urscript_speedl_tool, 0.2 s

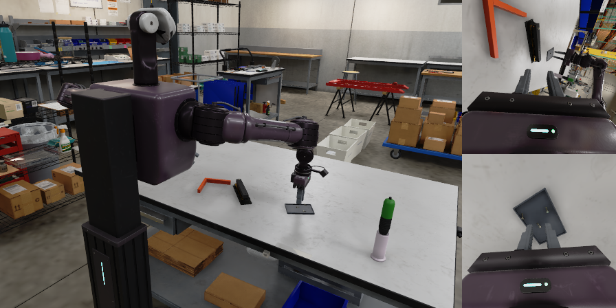R 307 674 1266, 0 100 0, -43 0 -90, 24. L -155 549 1402, 86 50 -12, 50 -86 -6, 32. Base. Camera 719, 1 35 94, 100 -2 0

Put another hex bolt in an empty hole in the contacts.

speedl(in_tool([-0.006, 0.005, -0.010, 0.00, 0.01, 1.35]), a=5) # right
rq_move(199) # right
speedl(in_tool([0.000, 0.000, 0.000, 0.00, 0.00, 0.00]), a=5) # left
rq_move(181) # left
set_base([0.000, 0.000, 0.00])
